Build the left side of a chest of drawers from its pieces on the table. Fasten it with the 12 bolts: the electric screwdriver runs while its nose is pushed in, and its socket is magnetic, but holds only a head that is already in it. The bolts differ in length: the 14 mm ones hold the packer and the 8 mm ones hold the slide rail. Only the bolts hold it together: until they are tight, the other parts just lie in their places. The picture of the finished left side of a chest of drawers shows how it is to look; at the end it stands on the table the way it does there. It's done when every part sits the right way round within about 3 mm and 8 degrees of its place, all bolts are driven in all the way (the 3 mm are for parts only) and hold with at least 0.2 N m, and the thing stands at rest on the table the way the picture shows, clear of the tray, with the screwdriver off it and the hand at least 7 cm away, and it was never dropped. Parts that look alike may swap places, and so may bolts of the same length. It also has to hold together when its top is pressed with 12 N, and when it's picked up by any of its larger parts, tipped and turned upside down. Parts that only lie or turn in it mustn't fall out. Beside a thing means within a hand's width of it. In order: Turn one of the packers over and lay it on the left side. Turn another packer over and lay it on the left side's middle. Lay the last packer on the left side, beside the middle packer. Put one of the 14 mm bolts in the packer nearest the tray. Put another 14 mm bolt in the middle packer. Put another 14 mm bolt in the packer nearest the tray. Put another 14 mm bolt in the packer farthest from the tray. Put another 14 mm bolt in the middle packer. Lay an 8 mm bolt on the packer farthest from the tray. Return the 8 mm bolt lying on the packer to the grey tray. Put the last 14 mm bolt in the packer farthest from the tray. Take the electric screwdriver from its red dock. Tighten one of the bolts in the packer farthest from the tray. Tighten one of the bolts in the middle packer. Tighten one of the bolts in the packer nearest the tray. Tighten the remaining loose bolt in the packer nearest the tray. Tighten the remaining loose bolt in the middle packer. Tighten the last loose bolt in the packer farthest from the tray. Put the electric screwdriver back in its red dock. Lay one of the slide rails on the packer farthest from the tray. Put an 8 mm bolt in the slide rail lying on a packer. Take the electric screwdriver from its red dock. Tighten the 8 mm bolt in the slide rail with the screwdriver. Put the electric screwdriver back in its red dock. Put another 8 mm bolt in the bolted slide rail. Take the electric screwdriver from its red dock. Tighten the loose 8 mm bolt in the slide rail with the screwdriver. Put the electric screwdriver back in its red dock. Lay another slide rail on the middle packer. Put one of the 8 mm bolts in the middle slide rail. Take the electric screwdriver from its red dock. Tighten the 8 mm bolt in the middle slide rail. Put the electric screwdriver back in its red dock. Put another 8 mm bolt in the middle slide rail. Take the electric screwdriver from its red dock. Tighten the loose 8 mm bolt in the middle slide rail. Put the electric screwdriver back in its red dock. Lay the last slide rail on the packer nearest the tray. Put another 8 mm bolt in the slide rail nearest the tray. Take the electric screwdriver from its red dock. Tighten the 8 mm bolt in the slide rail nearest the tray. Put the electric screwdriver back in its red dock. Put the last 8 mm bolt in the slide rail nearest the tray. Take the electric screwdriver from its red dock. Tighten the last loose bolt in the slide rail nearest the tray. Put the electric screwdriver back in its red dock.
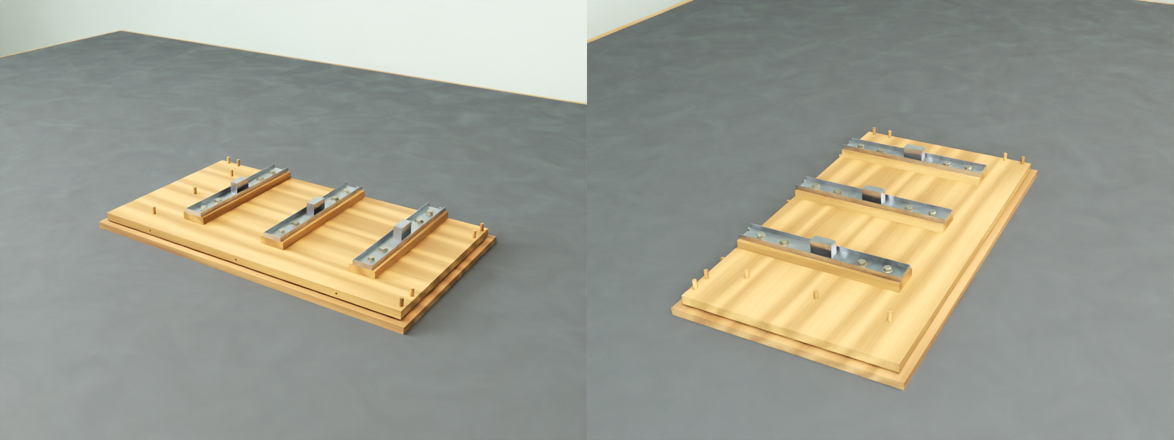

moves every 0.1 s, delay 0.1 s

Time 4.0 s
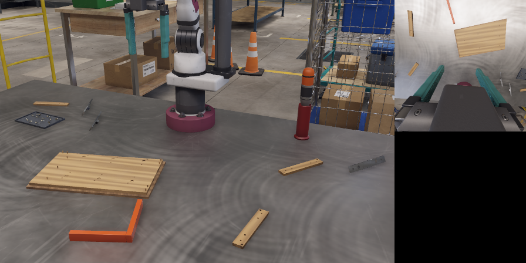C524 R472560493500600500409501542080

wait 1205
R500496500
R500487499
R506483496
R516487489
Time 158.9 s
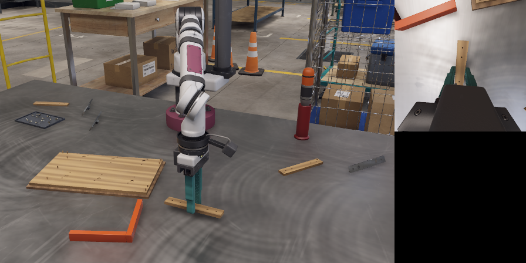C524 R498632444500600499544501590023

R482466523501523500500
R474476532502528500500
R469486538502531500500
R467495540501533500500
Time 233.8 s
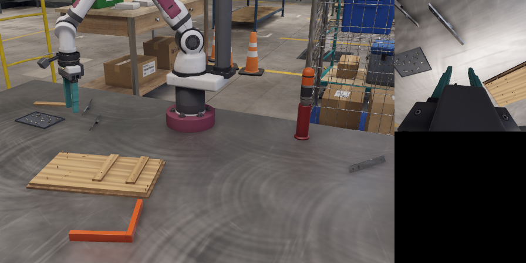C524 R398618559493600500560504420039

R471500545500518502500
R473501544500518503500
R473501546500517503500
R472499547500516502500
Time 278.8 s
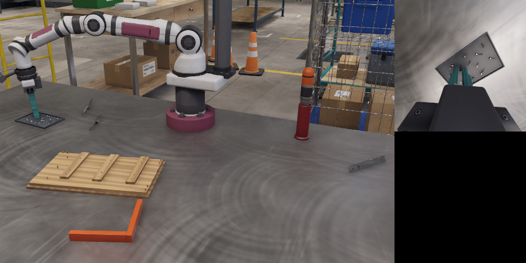C524 R357640590505600503537501407009

hold
R500500500500500500491
hold
hold
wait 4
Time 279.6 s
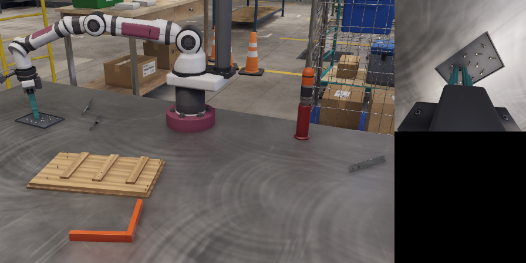C524 R357640590504600503537501407006

hold
hold
hold
hold
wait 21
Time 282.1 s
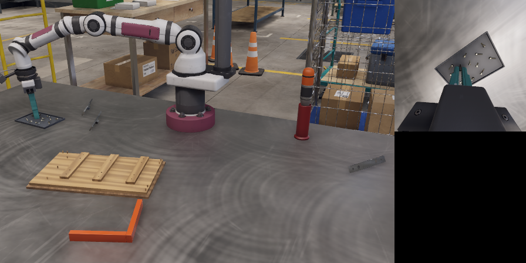C524 R357640590504600503537501407006

hold
hold
hold
hold
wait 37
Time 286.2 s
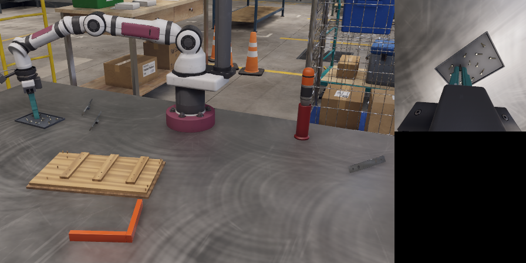C524 R357640590504600503537501407006

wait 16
R500499500
R500491500
R501482500
R507473491497495498500
R513467480494490495500
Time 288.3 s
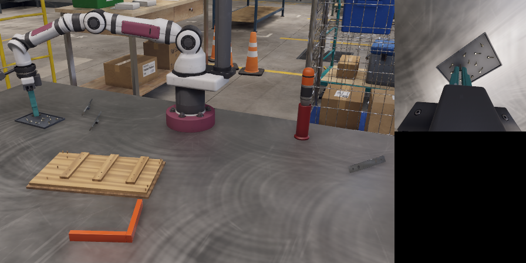C524 R357634590504600503538501408006

R519471467491485492500
R525479456488481491500
R530486451485478490500
R532490450483476490500
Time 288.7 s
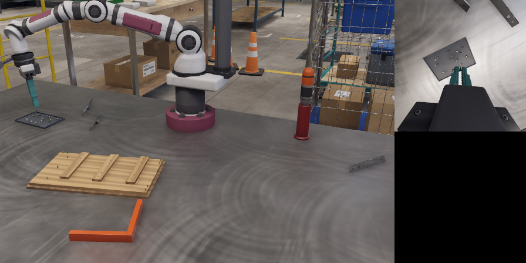C524 R365623575515599491558484420006

R532493451480475491500
R531495451478475492500
R530495450476475494500
R529495450474475495500
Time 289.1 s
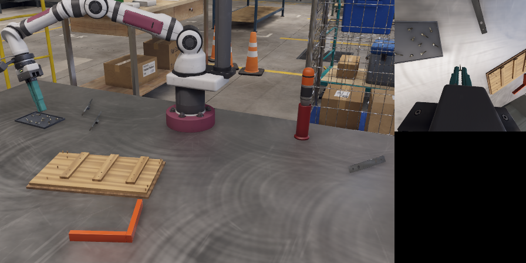C524 R380620551534589471581456461006

R529494449472476496500
R528494449471476497500
R528495449470478499500
R530496450469480500500
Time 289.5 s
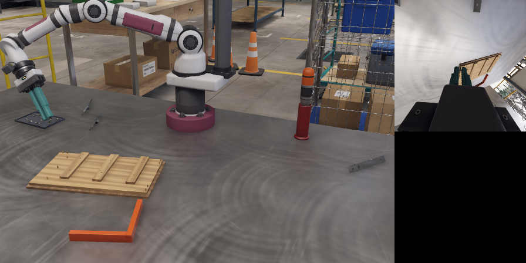C524 R391618532549574455585447505006

R530496451468482502500
R530497450469484503500
R529498450470487503500
R528499450471489503500
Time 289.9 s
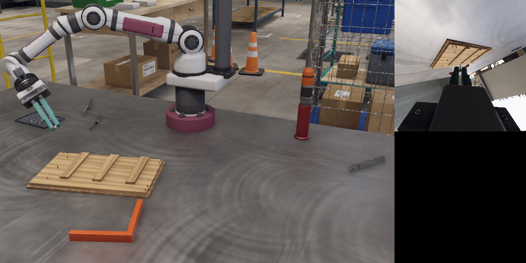C524 R403617511561553441579462548006

R527504452472491504500
R525510455475493504500
R519520465480496503500
R512529477485498502500
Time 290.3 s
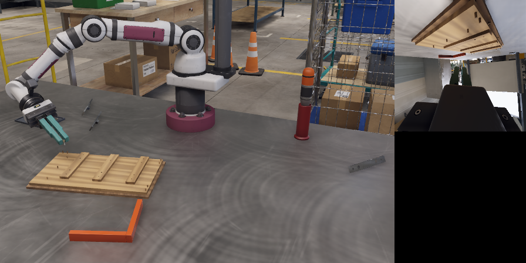C524 R415620491567532433573488568006

R505527488491499502500
R501520495
R499513499
R499507500
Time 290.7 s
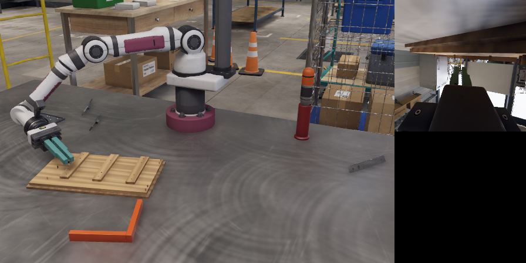C524 R417630486568526432571497570006

R499503500
hold
hold
hold
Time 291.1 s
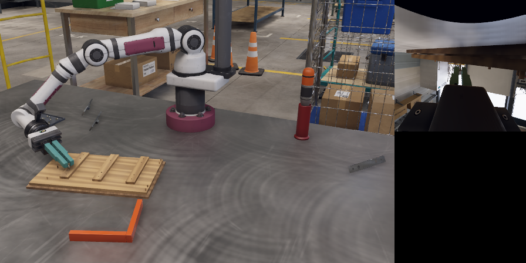C524 R416631486568526431572497570006

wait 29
R500501500
R500502500
hold
hold
R501500500
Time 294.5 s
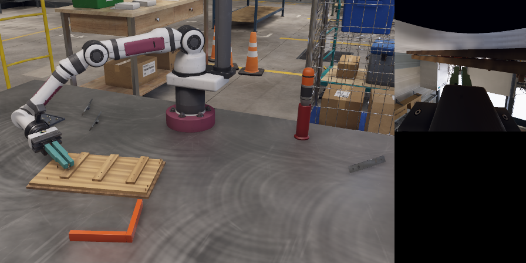C524 R416631486568526431572497570006

hold
R500501500
R500502501
R500502501
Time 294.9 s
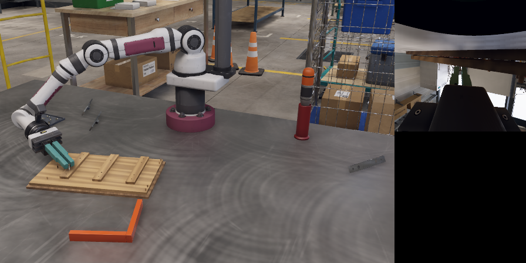C524 R417632487568526431572497570006

R500502500
R500502500
R500502500
R500502500
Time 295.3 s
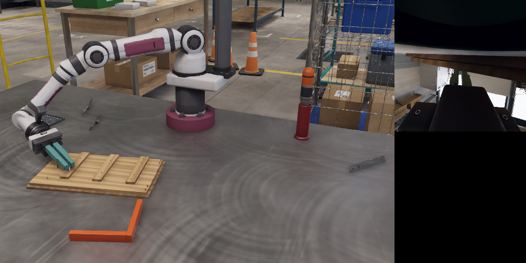C524 R417633487568526431572497570006

hold
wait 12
R500500500500500500514
R500500500500500500504
hold
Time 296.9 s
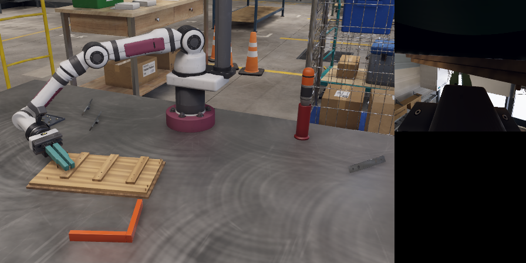C524 R417633487568526431572497570015

hold
hold
hold
hold
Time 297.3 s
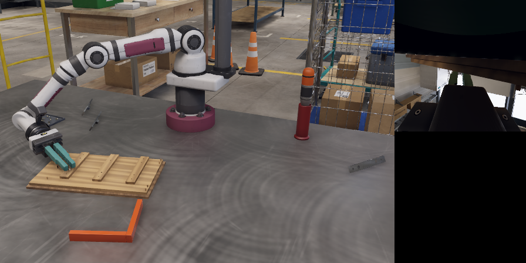C524 R417633487568526431572497570010

hold
hold
hold
hold
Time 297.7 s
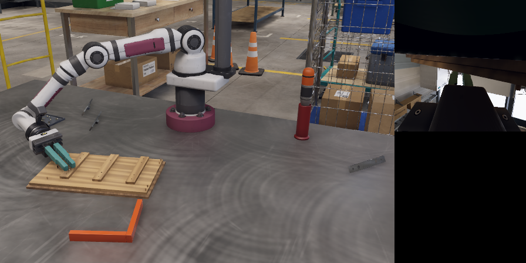C524 R417633487568526431572497570010

hold
hold
hold
hold
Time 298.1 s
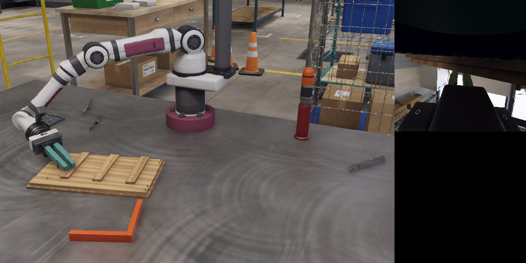C524 R417633487568526431572497570010

hold
hold
hold
hold
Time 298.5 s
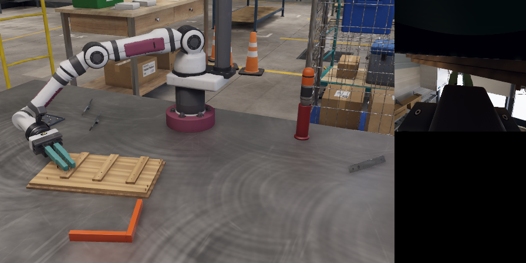C524 R417633487568526431572497570010

hold
hold
hold
hold
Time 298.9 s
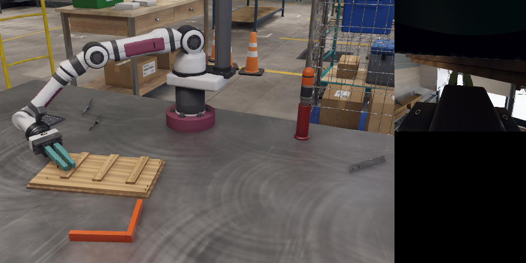C524 R417633487568526431572497570010

hold
hold
hold
hold
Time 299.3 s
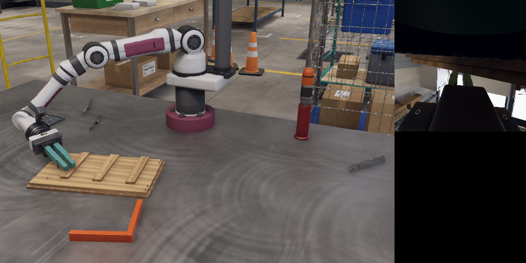C524 R417633487568526431572497570010

hold
hold
hold
hold
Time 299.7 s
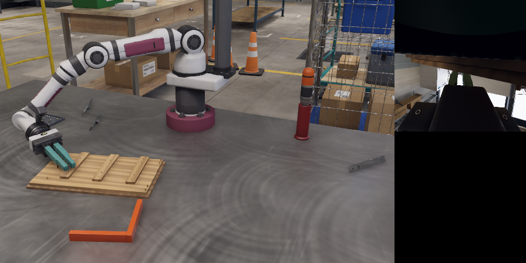C524 R417633487568526431572497570010

hold
hold
hold
hold
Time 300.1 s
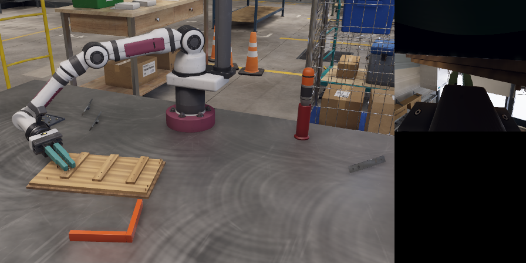C524 R417633487568526431572497570010

hold
hold
hold
hold
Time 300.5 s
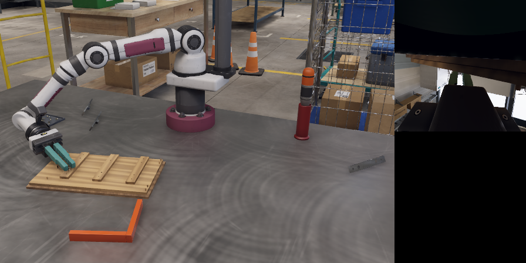C524 R417633487568526431572497570010

hold
hold
hold
hold
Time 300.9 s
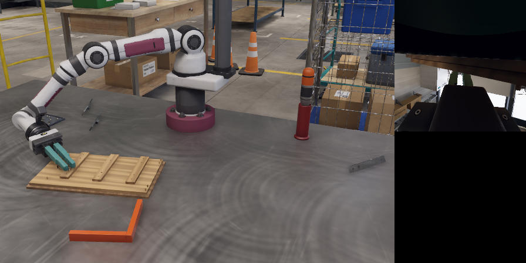C524 R417633487568526431572497570010

hold
hold
hold
hold
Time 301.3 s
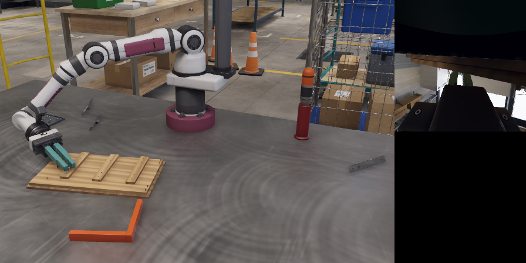C524 R417633487568526431572497570010

hold
hold
hold
hold
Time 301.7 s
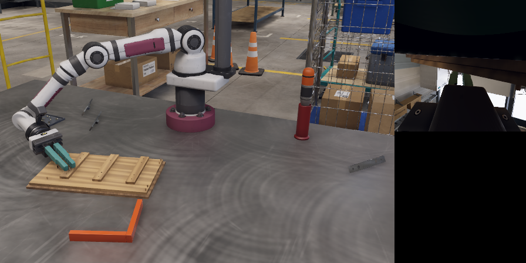C524 R417633487568526431572497570010

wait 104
R500496500
R500487500
R498479505498499504500
R494473514495496512500
R489472525492493521500
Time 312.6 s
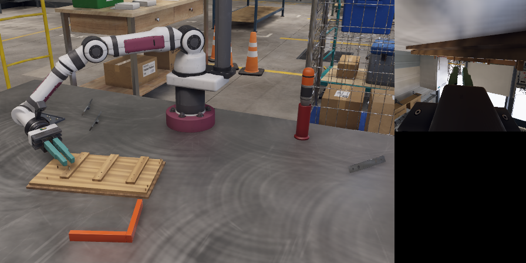C524 R416627488567528431571502570010

R484478535489489529500
R481485542488485534500
R479492546487482536500
R479497546488479536500
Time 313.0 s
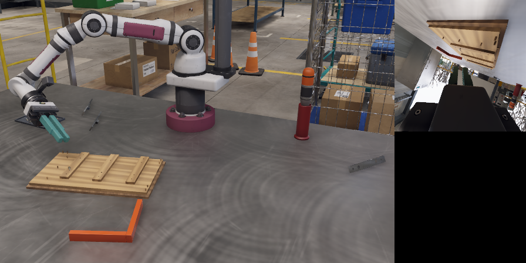C524 R408618506560548437543547577010

R480500543489477536500
R480502541490476535500
R478503541492474534500
R478503541493471533500
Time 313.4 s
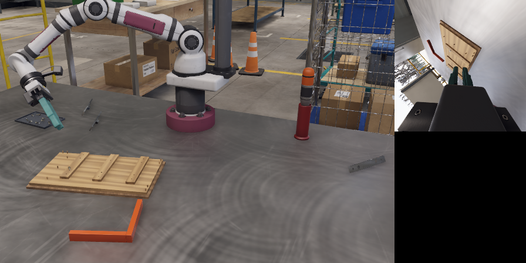C524 R400618522551566445494567574010

R478502540494470531500
R478501540496469530500
R478501541497467529500
R478502543499465528500
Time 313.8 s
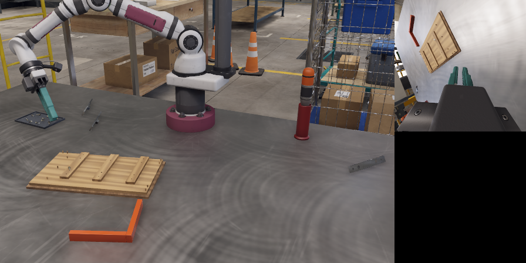C524 R391618539538583459435556552010

R478501544500465526500
R478502546502464524500
R477506549504463523500
R477510550505462521500
